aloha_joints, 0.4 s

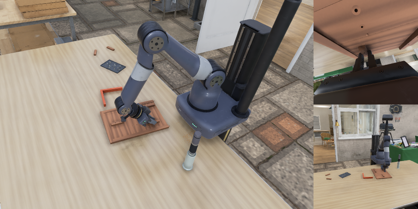R joints 14 60 95 -4 70 -3, 307 -78 787, -70 11 -71, -16 -99 0, 15. Torso joints 500. Base. Camera 780 566 1641, -44 -59 -68, -84 54 8
[0.251, 1.049, 1.657, -0.071, 1.218, -0.044, 0.13, 0.500, 0.000, 0.000, 0.000]

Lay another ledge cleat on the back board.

[0.251, 1.050, 1.659, -0.072, 1.216, -0.043, 0.27, 0.500, 0.000, 0.000, 0.000]
